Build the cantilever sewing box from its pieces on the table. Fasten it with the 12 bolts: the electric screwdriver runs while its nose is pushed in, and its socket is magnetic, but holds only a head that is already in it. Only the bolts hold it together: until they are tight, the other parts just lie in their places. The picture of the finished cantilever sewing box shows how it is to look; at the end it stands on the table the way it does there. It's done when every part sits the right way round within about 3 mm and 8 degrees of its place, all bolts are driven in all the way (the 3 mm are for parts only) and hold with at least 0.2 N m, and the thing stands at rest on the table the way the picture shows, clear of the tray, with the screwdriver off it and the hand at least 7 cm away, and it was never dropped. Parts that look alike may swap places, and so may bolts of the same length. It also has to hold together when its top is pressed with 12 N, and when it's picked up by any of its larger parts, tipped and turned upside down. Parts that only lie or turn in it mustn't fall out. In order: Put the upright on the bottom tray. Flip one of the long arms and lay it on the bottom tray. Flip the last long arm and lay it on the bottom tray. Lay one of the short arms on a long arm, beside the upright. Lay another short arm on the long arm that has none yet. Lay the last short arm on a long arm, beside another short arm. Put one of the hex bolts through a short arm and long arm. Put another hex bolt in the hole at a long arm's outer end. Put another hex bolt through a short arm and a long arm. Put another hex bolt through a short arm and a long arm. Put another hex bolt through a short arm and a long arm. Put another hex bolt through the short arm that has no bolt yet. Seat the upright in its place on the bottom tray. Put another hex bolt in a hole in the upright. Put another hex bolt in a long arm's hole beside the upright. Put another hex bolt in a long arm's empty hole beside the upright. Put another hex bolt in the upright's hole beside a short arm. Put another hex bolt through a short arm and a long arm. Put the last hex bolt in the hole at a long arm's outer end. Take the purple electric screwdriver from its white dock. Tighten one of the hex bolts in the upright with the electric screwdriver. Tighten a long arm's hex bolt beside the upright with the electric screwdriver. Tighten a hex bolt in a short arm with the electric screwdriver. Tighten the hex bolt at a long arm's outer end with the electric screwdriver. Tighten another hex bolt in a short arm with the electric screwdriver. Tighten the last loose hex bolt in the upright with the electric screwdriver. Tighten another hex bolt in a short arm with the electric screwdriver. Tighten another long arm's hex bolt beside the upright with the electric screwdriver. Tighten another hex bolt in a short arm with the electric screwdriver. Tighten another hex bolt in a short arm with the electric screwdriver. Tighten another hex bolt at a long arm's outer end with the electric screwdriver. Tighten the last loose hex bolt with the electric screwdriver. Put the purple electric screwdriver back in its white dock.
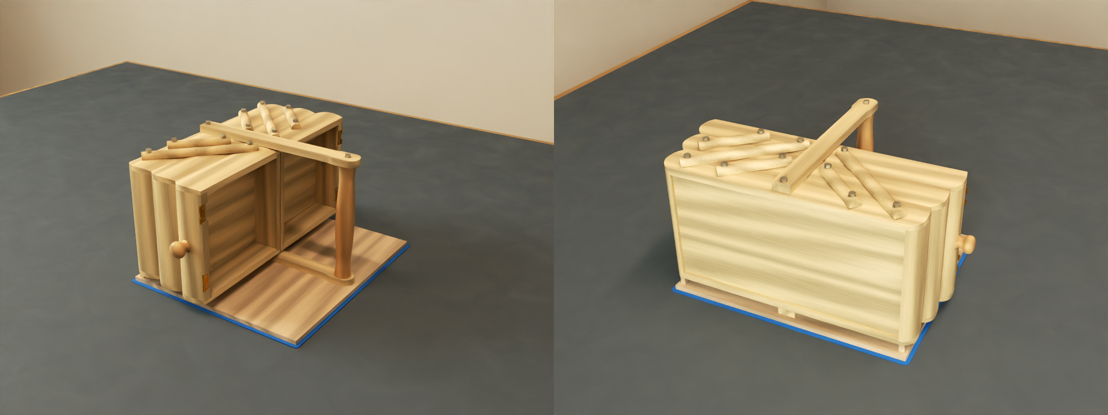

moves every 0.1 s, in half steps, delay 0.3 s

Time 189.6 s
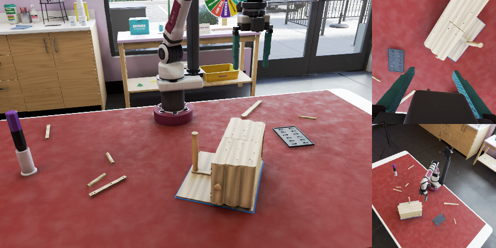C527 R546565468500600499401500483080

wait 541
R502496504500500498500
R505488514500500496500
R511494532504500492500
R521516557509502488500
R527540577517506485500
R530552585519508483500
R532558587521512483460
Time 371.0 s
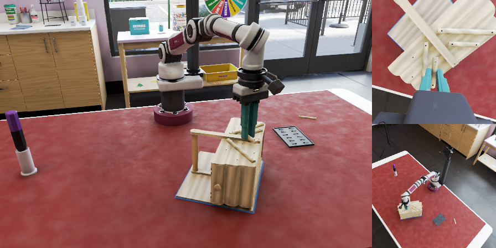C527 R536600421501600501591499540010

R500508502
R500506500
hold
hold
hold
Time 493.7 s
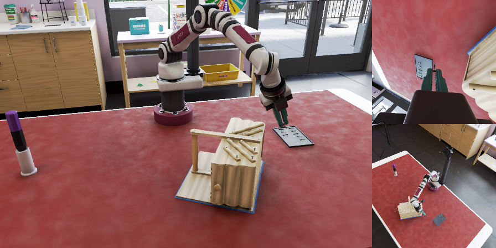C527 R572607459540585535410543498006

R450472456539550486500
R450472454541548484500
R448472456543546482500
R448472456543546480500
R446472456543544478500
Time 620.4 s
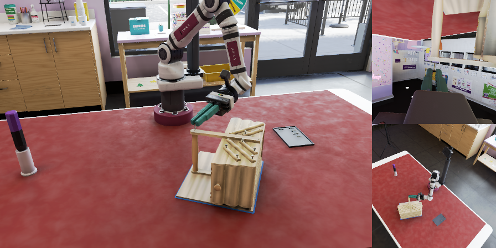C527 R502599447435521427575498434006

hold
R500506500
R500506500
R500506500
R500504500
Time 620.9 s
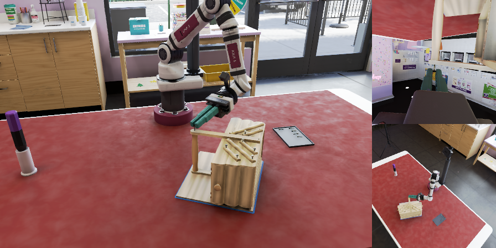C527 R502600447435521427575498434006

R500504500
R500504500
R500504500
R500504500
hold
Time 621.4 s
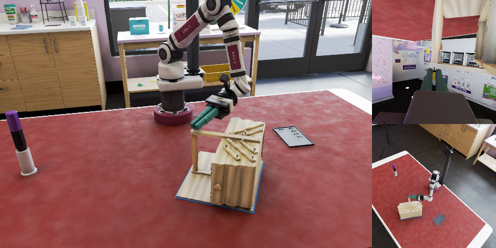C527 R502602447435521427575498434006

R500502500
hold
hold
hold
hold
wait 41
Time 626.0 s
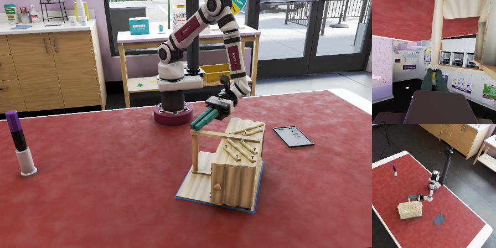C527 R502602447435520427575498434006

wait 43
R500502500502500500515
R500502500502500500507
hold
hold
hold
R502488502498500498500
R504470504496504494500
R517454511495506482500
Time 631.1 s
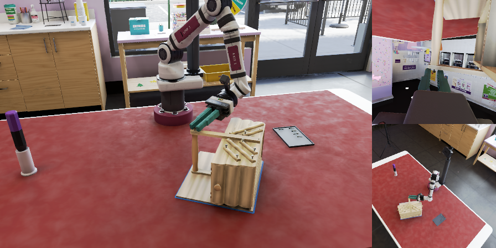C527 R502602447435521427575499434013

R535442518495508470500
R559456529496508464500
R580484541502506464500
R592510548508502466500
R594524548512502465500
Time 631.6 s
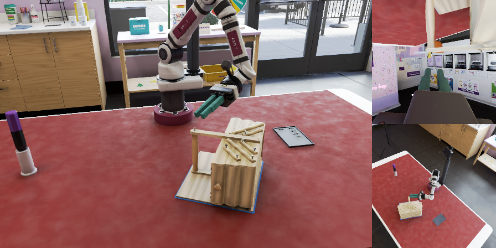C527 R507592450436529429571485431013

R594532546514504465500
R592536546516506465500
R592536546518506465500
R594536546520506463500
R594536546520506463500
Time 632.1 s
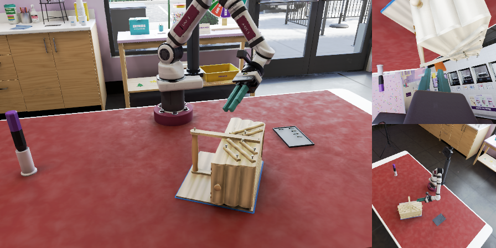C527 R530596463446553434561471426013

R594536548522508463500
R592536550522510463500
R588534550522510463500
R588534548524510465500
R590536546524510465500
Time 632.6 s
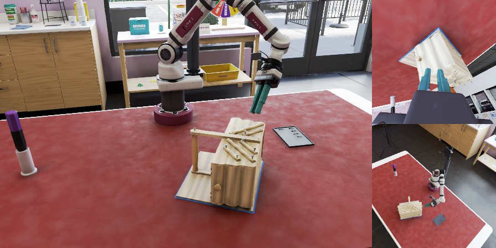C527 R554605475463578449546468417013

R594538544524510465500
R594538542524510465500
R592540542525512467500
R588546542525512469500
R580556541527514473500
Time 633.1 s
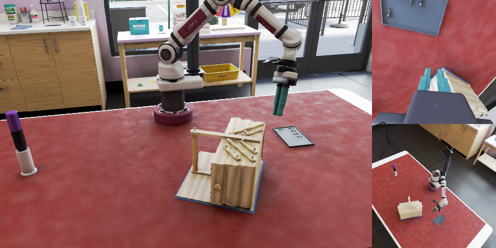C527 R577614487484594469529475408013

R570568537527516477500
R551572526523518481500
R531570515519518485500
R514558505516514491500
R504540502
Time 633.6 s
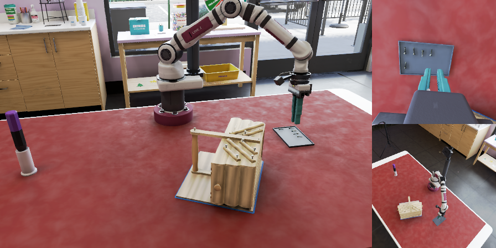C527 R597628497503600491512491401013

R502526500504502498500
R500516500
R500508500
R500504500
hold
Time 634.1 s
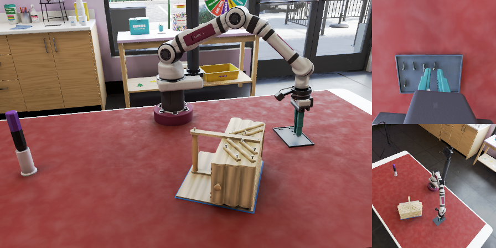C527 R600639499507600500504500400013

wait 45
R500502500
R500506500
R500510500
R500508500
R500506498
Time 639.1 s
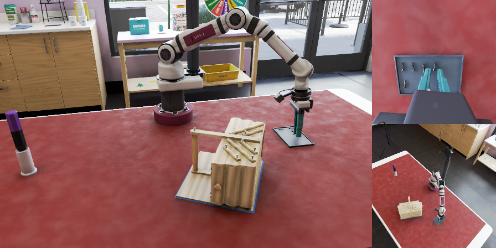C527 R600640499508600500504500400013

R500504498500500498487
R500504500
hold
hold
hold
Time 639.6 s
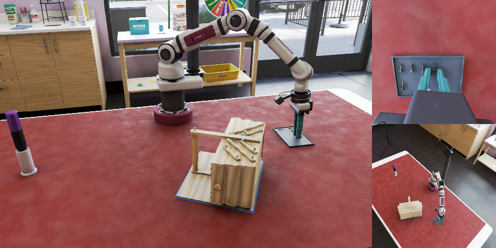C527 R600641498508600500504500400010

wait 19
R498488500502504500500
R496470500504510500500
R490446492508522502500
R479430485516538503500
R469426475522550503500
R459432468524556505500
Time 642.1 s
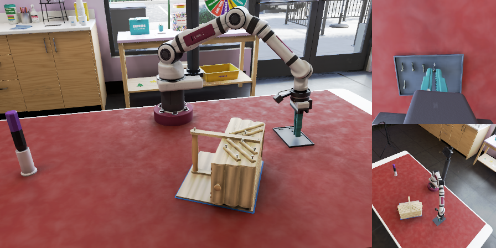C527 R600639499509600501501501400006

R450440462526558507500
R446448458528558509500
R444456456528558509500
R442460455530558507500
R442464455530556507500
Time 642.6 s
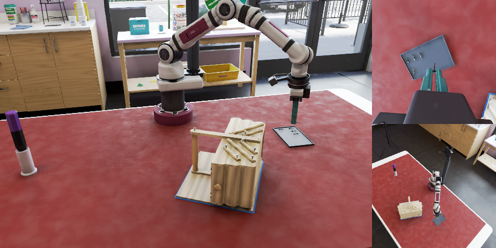C527 R591621492510598515459518411006

R440466455530556507500
R440464457532556507500
R438462459534554505500
R440462459534554503500
R440462457536554502500
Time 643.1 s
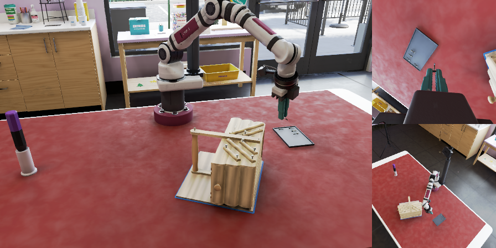C527 R577611480517592534420534450006

R440464455536552500500
R440466453538550498500
R440466453540550498500
R438466453540550496500
R438464455540548494500
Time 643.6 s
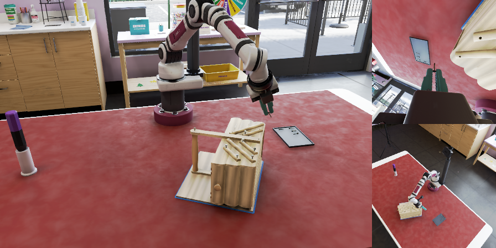C527 R561600468536579549408539505006

R440462455542548492500
R438464453544546490500
R434470451546544488500
R438492453548540488500
R446518456549536486500
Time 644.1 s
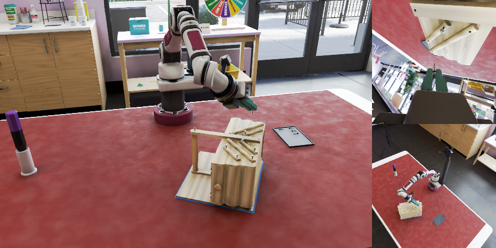C527 R545591454562559552423531556006

R465536470545528486500
R483544485540518488500
R498538494526510493500
R502528498512504497500
R502518500
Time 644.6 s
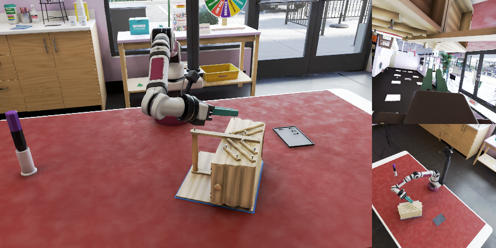C527 R530591443584529546450506586006

R500514500
R500510500
R500508500
hold
hold
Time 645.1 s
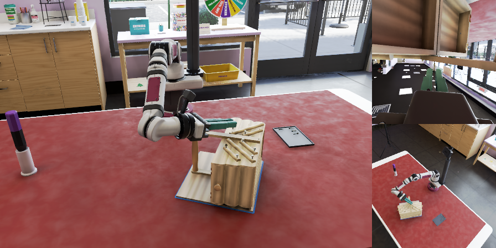C527 R530598442586521546454497589006

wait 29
R500502500
R498504498502502498500
R498506498
hold
R500504500
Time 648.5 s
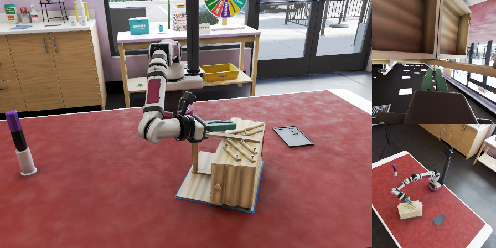C527 R530599442586521546454497589006

R500504500
R500504500498498500500
R500504500498496500500
R500506500
R500506500
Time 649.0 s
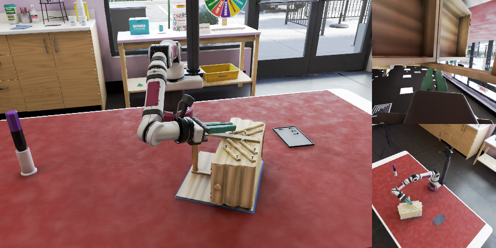C527 R530601442587520545454497589006

R500506500
R500504500
R500504500
R500504500
hold
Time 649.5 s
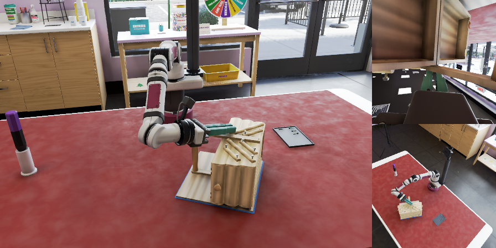C527 R530602442586521546453498588006

hold
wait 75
R500502500500500500514
R500502500500500500507
hold
hold
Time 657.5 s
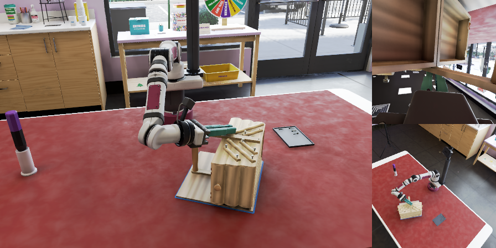C527 R530603442586521546453498588006

hold
hold
R500496500498500500500
R500482500494498502500
R500466502486496505500
R509454514474488507500
